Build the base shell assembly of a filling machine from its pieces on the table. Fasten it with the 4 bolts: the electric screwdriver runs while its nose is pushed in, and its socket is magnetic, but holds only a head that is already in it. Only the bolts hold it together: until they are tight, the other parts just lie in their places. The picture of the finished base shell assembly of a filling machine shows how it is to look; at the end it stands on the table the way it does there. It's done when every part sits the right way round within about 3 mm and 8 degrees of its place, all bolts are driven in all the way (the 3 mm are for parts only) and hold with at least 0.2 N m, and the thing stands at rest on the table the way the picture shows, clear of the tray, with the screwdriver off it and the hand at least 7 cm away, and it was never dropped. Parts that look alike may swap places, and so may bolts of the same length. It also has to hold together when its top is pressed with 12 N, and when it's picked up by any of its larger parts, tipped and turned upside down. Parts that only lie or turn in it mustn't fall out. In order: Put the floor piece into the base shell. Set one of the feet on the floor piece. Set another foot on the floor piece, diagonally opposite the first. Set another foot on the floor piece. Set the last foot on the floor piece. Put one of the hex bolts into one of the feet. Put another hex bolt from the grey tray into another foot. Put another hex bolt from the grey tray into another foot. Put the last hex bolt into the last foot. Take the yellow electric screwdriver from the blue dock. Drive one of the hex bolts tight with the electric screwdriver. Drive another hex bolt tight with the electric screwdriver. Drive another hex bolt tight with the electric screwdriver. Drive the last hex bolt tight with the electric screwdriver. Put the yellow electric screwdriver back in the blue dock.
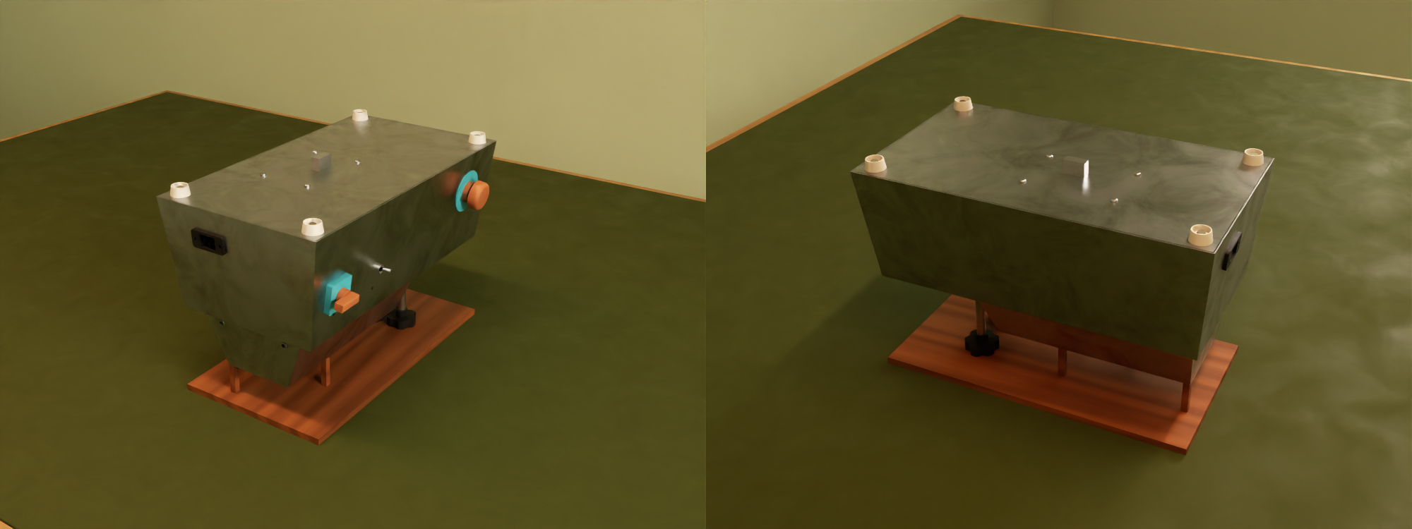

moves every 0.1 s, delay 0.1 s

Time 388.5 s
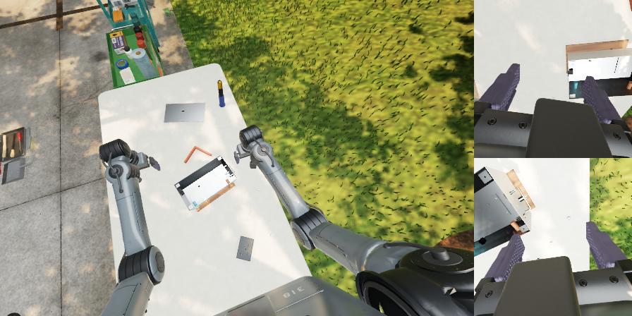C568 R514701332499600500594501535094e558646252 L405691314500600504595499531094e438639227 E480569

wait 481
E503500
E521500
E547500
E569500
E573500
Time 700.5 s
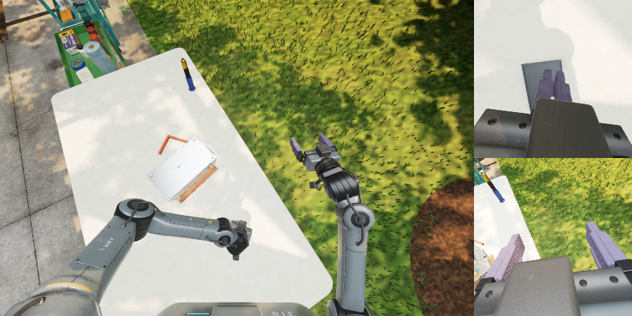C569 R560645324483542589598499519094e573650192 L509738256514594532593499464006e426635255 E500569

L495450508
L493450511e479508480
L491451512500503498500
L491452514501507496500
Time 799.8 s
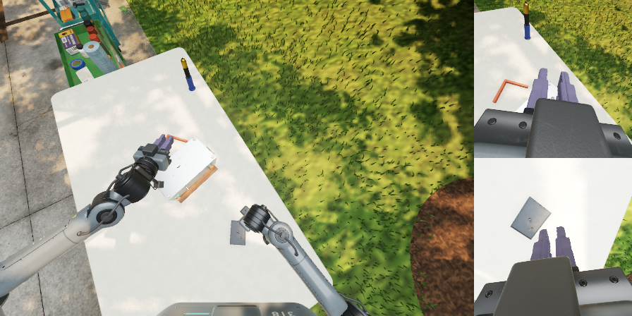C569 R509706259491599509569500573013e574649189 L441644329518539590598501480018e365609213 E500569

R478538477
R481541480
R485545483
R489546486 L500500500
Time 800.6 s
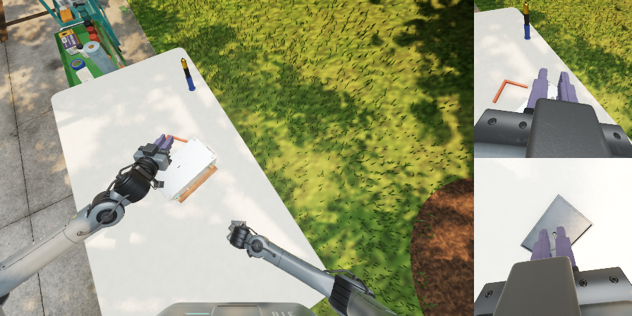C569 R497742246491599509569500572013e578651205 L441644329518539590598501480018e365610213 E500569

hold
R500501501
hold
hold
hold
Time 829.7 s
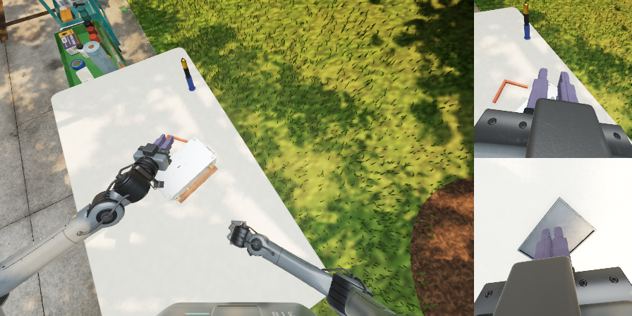C569 R497742247488599509567501574006e576651206 L441644329518539590598501480018e365610213 E500569

R492456521507497511500
R488457528509497514500
R486459535510497515500
R486460539511497516500
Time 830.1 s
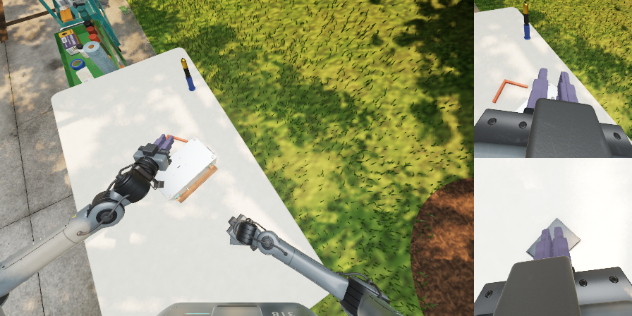C569 R493724257471594519563504577006e585649204 L441644329518539590598501480018e365609213 E500569

R486461541512496517500e512495510
R485464541513496518500
R484466543513496518500
R484466543513497518500
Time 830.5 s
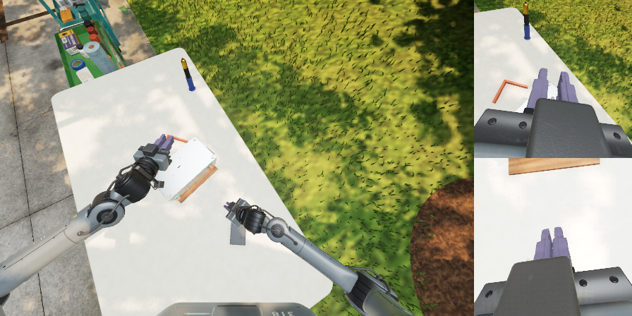C569 R487708275447578533558505581006e589647207 L441644329518539590598501480018e365610213 E500569

R485467543514497519500
R486468544515497519500
R485470545514497518500
R484472547514498517500
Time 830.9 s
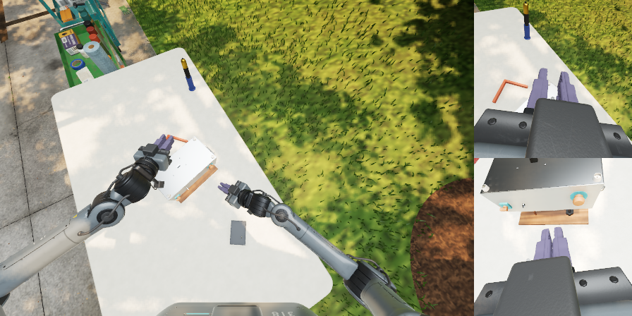C569 R481693294427552544553503585006e589647214 L441644329518539590598501480018e365610213 E500569

R485475548513498516500
R486479547512498515500
R486487547512499514500
R486496545511500513500
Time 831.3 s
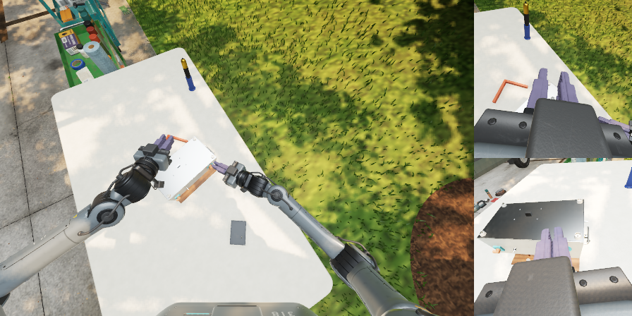C569 R474683315416524549550498587006e582647225 L441644329518539590598501480018e365610213 E500569

R489508536508500511500
R493519524506500508500
R497523511504500504500
R498521503502500501500
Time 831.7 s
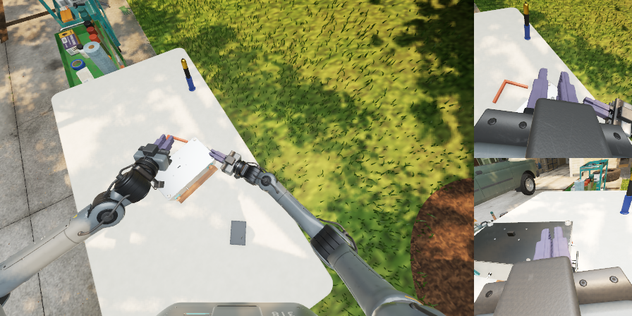C569 R470688328414505550550495587006e568646238 L441644329518539590598501480018e365610213 E500569

R500514500
hold
hold
hold
hold
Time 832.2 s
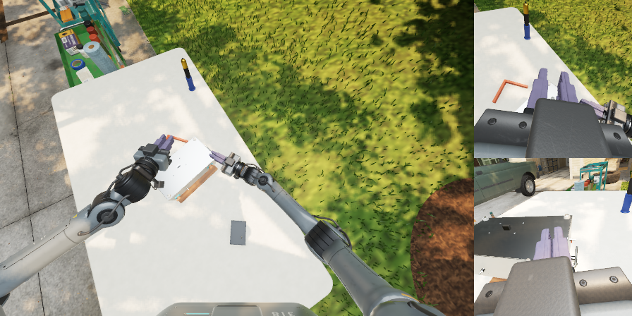C569 R469693329413505550550494587006e564645241 L441644329518539590598501480018e365610213 E500569

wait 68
R499501500
R499504500
R499506500
R500506500
R500505500
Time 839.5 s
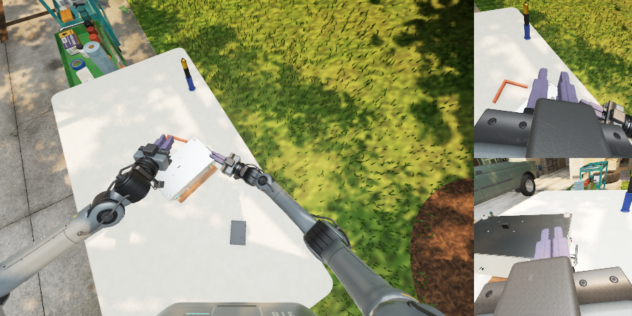C569 R469694329414505550550494587006e563644241 L441644329518539590598501480018e365610213 E500569

R501504500
R502502499
R503501498
hold
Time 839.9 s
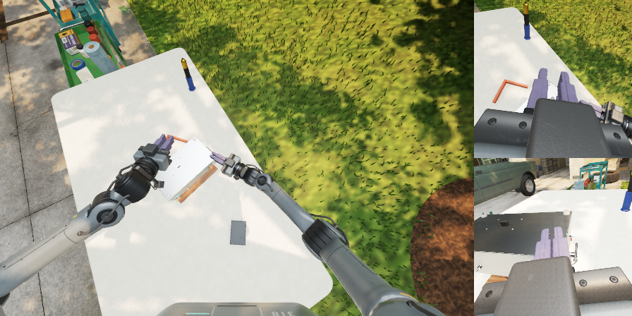C569 R470696329413505550550494587006e562644242 L441644329518539590598501480018e365610213 E500569

R500501499
R498501500
R497500501
hold
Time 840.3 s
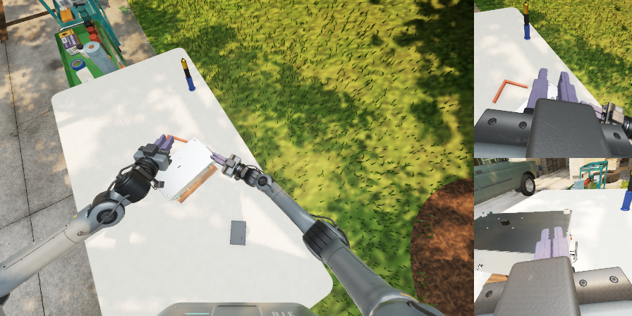C569 R470696328414505550550494587006e563644241 L441644329518539590598501480018e365610213 E500569

R500500500
R502501499
R503501498
hold
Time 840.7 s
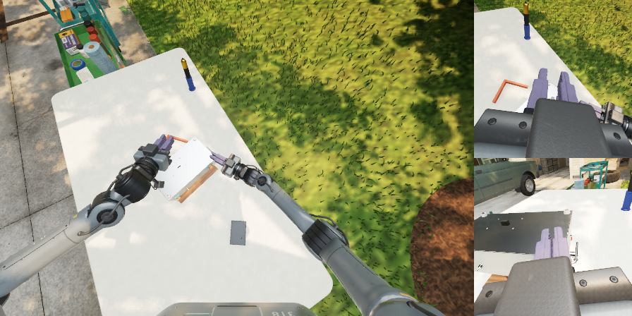C569 R470696328414505550550494587006e562644242 L441644329518539590598501480018e365610213 E500569

R500500501
R498500502
R498500500
hold
